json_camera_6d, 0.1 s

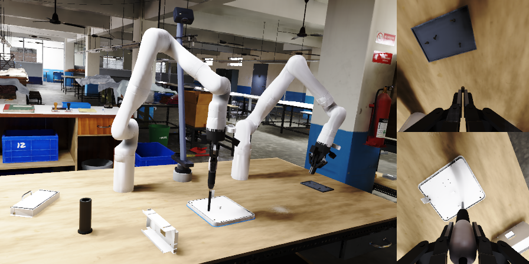R 56 129 1256, -8 98 16, -3 16 -99, 34. L 592 193 1654, -32 93 17, 28 27 -92, 3. Camera 551, 8 -98 -18
{"right": {"position": [0.056, 0.129, 1.256], "rotation": [0.996, 0.083, -0.015, -0.029, 0.160, -0.987], "gripper": 0.034}, "left": {"position": [0.592, 0.193, 1.654], "rotation": [0.904, 0.247, 0.350, 0.283, 0.271, -0.920], "gripper": 0.003}}

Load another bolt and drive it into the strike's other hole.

{"right": {"position": [0.056, 0.132, 1.256], "rotation": [0.997, 0.081, -0.015, -0.029, 0.162, -0.986], "gripper": 0.000}, "left": {"position": [0.574, 0.196, 1.637], "rotation": [0.915, 0.371, 0.160, 0.080, 0.223, -0.972], "gripper": 0.003}}
